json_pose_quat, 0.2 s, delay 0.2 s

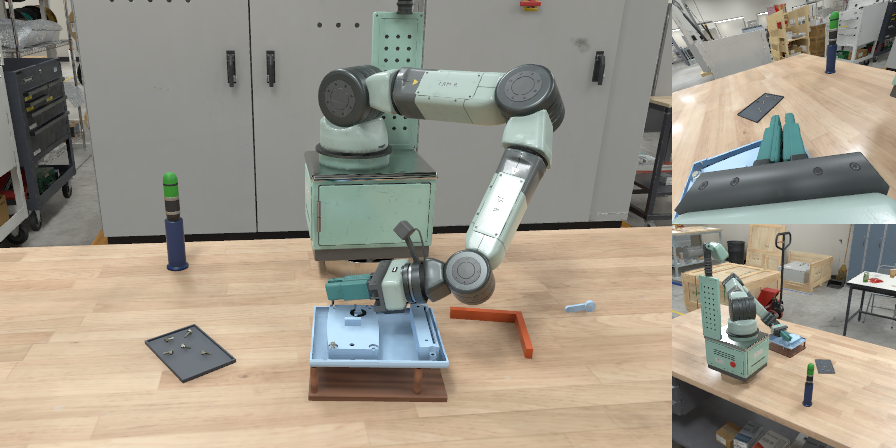R 343 -108 112, -37 -90 -23, -93 37 1, 7. Camera 1257 -218 573, -93 11 -35, 11 99 1
{"arm": {"position": [0.343, -0.108, 0.112], "rotation": [0.517, 0.440, -0.649, 0.345], "gripper": 0.007}}

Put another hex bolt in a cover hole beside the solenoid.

{"arm": {"position": [0.344, -0.105, 0.110], "gripper": 0.004}}
